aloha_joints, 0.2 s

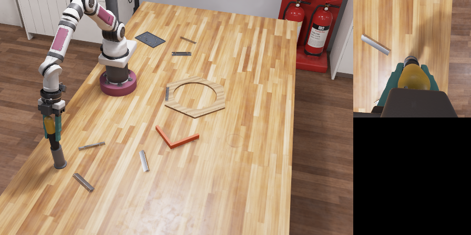R joints 94 37 87 -11 46 -13, -36 -522 150, -1 -29 -96, -100 6 0, 31. Camera 603 -1361 1107, -17 73 -66, 97 25 2
[1.642, 0.644, 1.512, -0.192, 0.804, -0.228, 0.39]

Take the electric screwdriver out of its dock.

[1.640, 0.622, 1.502, -0.209, 0.838, -0.230, 0.26]
